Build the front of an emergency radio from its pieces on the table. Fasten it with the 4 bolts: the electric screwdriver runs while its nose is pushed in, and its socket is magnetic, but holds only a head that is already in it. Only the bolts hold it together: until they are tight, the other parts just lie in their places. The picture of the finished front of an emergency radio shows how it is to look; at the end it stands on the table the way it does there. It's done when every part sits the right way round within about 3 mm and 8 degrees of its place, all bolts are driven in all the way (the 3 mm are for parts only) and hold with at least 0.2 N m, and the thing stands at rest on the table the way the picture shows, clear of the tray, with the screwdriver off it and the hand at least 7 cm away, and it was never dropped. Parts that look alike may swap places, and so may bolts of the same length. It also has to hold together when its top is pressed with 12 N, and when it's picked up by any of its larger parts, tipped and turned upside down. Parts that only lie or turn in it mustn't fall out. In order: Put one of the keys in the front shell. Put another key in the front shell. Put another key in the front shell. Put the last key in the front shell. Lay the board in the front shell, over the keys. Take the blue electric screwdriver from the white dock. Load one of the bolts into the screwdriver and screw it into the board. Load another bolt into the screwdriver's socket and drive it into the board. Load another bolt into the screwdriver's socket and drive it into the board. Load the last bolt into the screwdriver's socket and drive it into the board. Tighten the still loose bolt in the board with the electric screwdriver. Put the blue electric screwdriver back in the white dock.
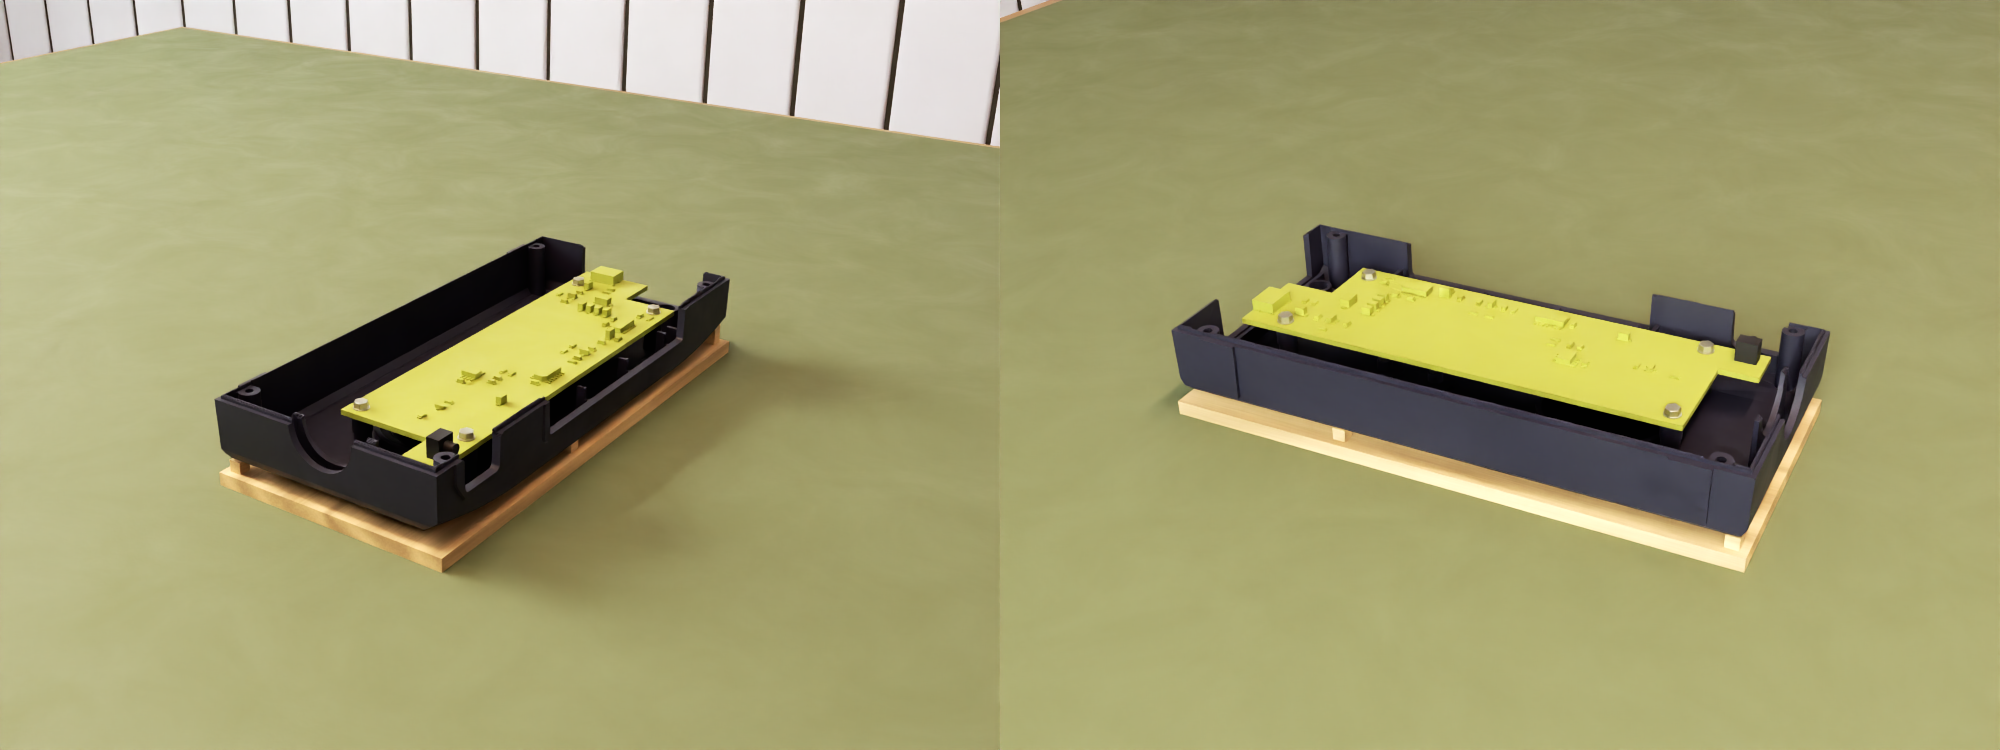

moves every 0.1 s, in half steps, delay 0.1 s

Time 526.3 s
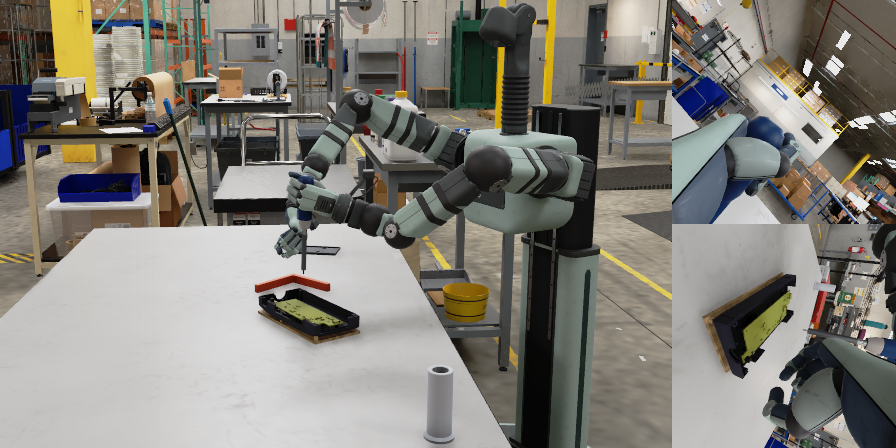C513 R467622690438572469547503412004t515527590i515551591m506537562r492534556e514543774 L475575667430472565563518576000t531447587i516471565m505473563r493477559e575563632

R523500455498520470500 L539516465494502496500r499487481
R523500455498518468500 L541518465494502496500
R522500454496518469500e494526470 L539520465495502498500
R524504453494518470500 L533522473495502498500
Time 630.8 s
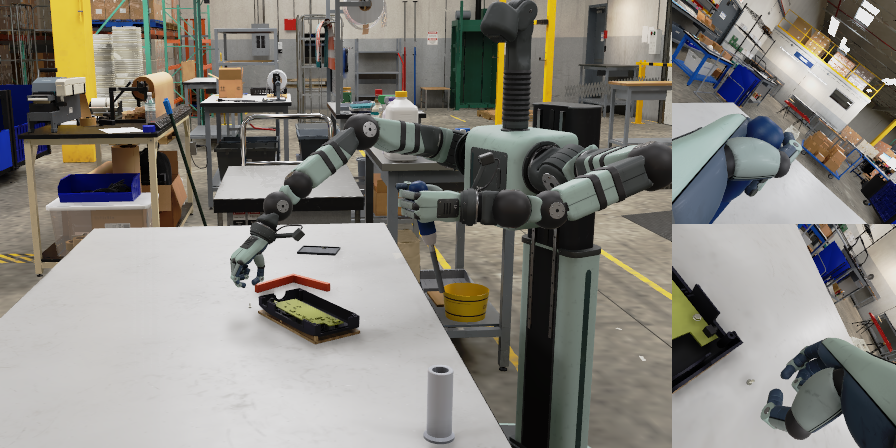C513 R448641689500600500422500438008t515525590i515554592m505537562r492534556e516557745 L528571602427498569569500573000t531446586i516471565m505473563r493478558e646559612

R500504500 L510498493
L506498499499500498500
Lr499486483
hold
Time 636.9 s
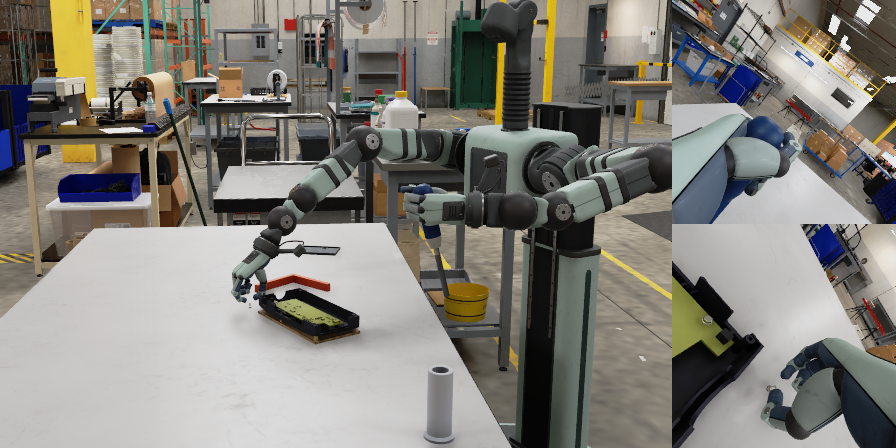C513 R449649686500600500417500444008t515525590i515554592m505537562r492534556e517564741 L530572600427499569569500573000t531446586i516471565m505473563r493477559e647560612

R502510504 L503496505
R502508504
R502506504
R502504504
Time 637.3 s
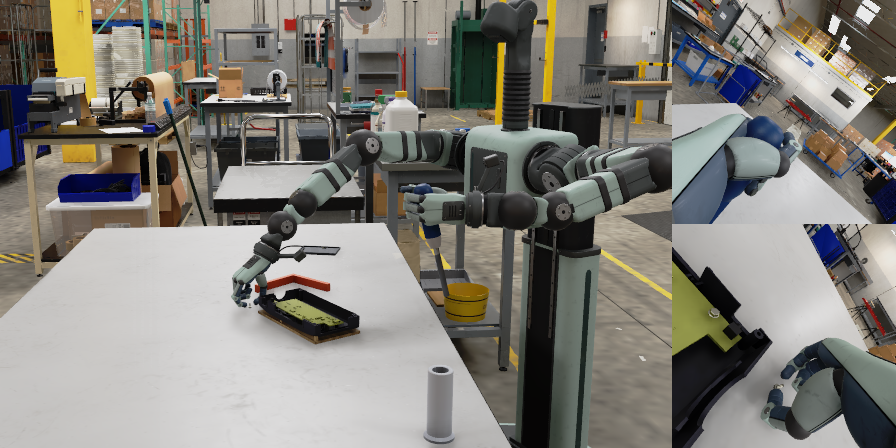C513 R449651686500600500417500444008t515525590i515554592m505537562r492534556e517566741 L530572600427499569569500573000t531446586i516471565m505473563r493477559e647560612

R502502504
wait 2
Rt500501500i500498500
Rt500505500i501495500
Lt497490494
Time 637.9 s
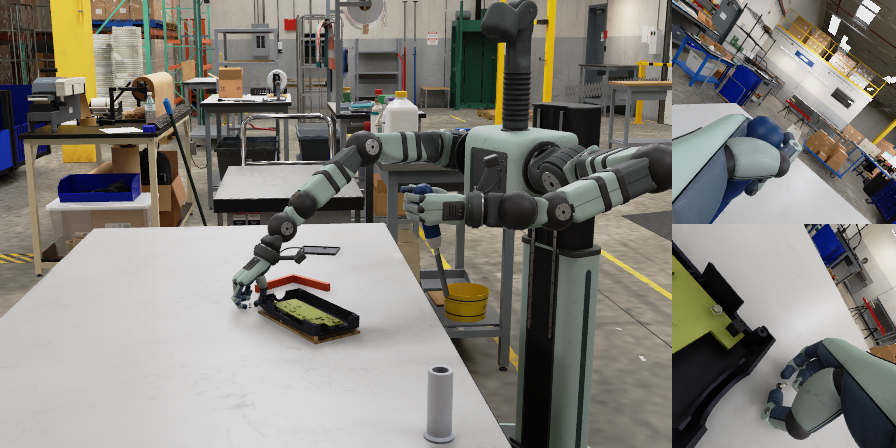C513 R449652686500600500417500444008t515525590i515554592m505537562r492534556e517567741 L530572600427499569569500573000t531446586i516471565m505473563r493477559e647560612

Ri501495500
Ri500495500
Rt500501500i500495500
Rt500502500i501495500
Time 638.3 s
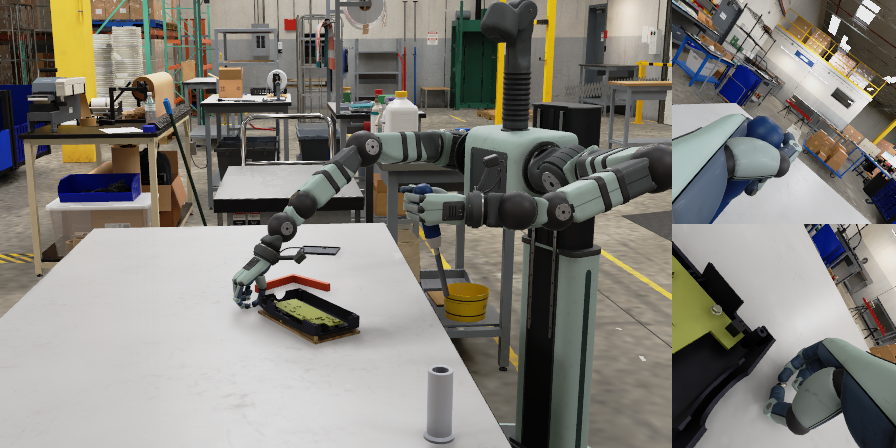C513 R449652686500600500417500444000t515530590i516548592m505537562r492534556e517567741 L530572600427499569569500573000t530446587i516471565m505473563r493477559e647560612

Rt500503500i501496499
Rt500504500i500499500
Rt500501499i500498499
Rt500503498i500496498m500500498r500500498
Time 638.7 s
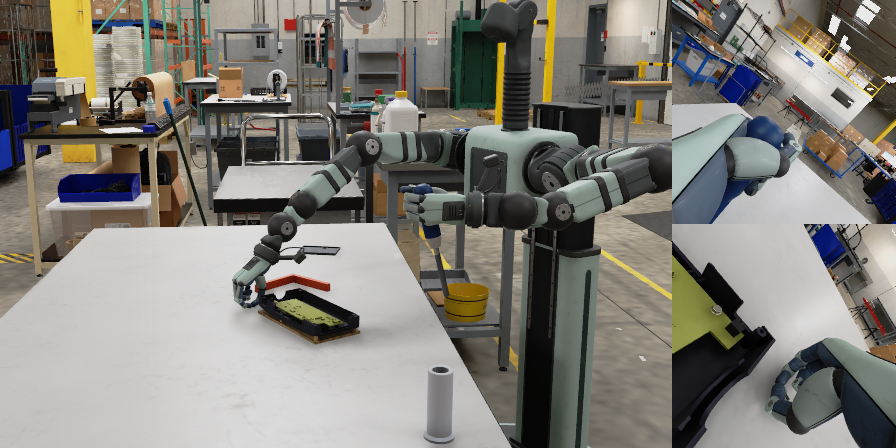C513 R449652686500600500417500444000t515532590i516544592m505537562r492534556e517567741 L530572600427499569569500573000t530446587i516471565m505473563r493477559e647560612

Ri501495497m500500497
Ri501496498r500500497
Rm500500497 Li500493478
Rt500503499r500500498 Lt498490493
Rm500500497r500500498
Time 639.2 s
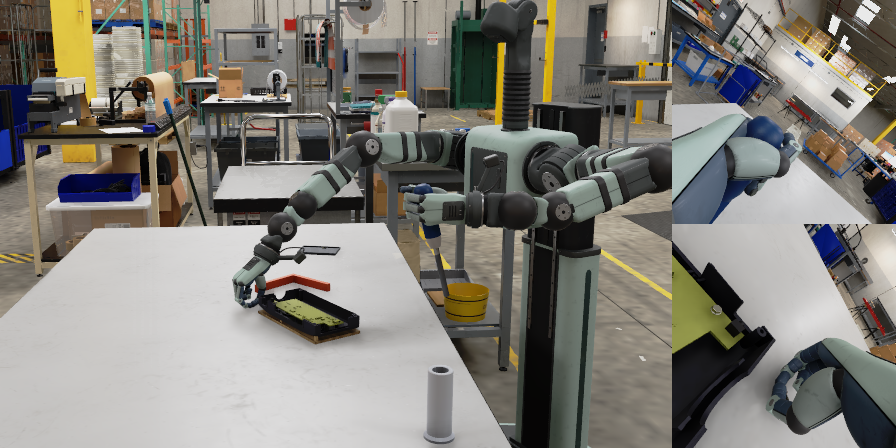C513 R449652686500600500417500444000t515533590i517542591m505537558r492534552e517567741 L530572600427499569569500573000t530446587i516471565m505473563r493477559e647560612

Ri500497498r500500498
R504494503m500500497r500500498 Lr498486485
R504490503r500500498
R502484504r500501498
R500480504
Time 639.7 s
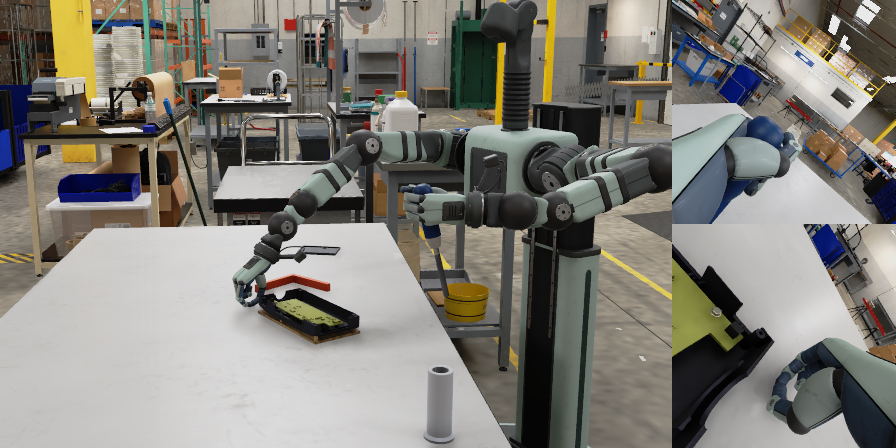C513 R449651686500600500417500444000t514533590i516542591m505537555r492534550e517566741 L530572600427499569569500573000t531446586i516471565m505473563r493477559e647560612

R499476503
R501476502r500501499
R504482503
R504488503 Li501493478
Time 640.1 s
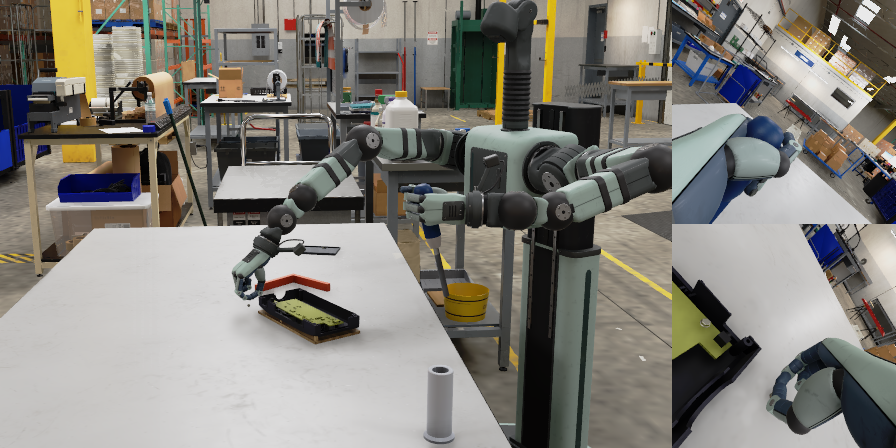C513 R449647686500600500417500444000t514533590i516542591m505537555r492535549e517563741 L530572600427499569569500573000t531446586i516471565m505473563r493477559e647560612

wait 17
Lt497491494
hold
Lr499485485
hold
hold
hold
hold
hold
hold
hold
hold
Lt498491494
hold
hold
hold
hold
hold
hold
Lr498486484
hold
hold
hold
hold
hold
hold
hold
hold
hold
hold
hold
hold
Lm501490482
hold
hold
hold
hold
hold
hold
hold
hold
hold
Lm500490482
hold
hold
hold
hold
hold
hold
Lr499485485
hold
hold
hold
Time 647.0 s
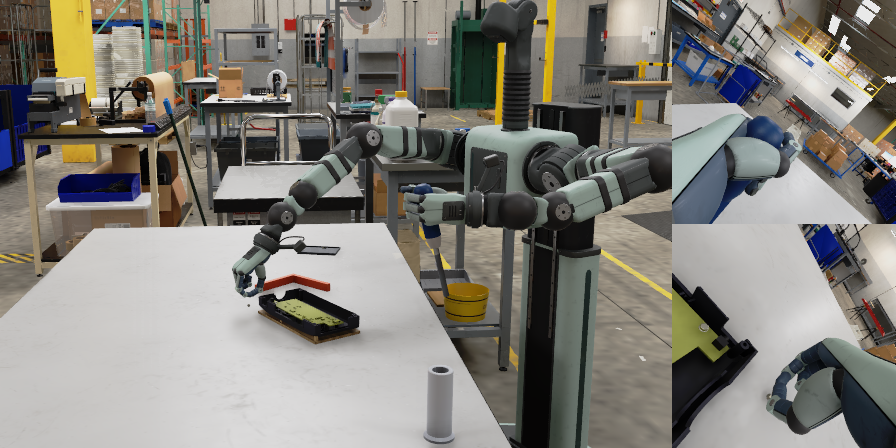C513 R449646686500600500417500444000t514533590i516542591m505537555r492536548e517561741 L530572600427499569569500573000t530446586i516471565m505473563r493477559e647560612

hold
hold
Lr498486485
hold
hold
hold
hold
Lm500490482
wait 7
Rt501502499i501498499r500500501
R501496506t501499500i500503500m500500502r500499503
R498494510t500494501i499509501m500500506r500499505
R497492512t500493501i498510501m500500508r500499505 Li501493478
R496492515m500500505r500499505
R495490518t500497500i499504500m500500503
